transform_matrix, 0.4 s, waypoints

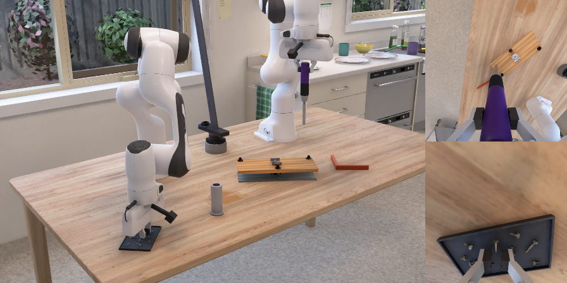R 516 -652 23, 0 0 -100, 54 -84 0, 11. L 507 36 441, 1 0 -100, -96 -28 -1, 30. Camera 1762 -1279 768, -77 55 -31, 59 81 -2
right matrix: 0.842 0.539 0.000 0.516 0.539 -0.842 -0.002 -0.652 -0.001 0.001 -1.000 0.023; gripper: 0.011
left matrix: 0.276 -0.961 0.015 0.507 -0.961 -0.276 -0.005 0.036 0.008 -0.013 -1.000 0.441; gripper: 0.030

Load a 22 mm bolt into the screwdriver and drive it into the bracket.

right matrix: 0.842 0.539 -0.001 0.516 0.539 -0.842 0.001 -0.652 0.000 -0.001 -1.000 0.031
left matrix: 0.268 -0.963 0.014 0.507 -0.963 -0.268 -0.003 0.035 0.007 -0.013 -1.000 0.442; gripper: 0.000
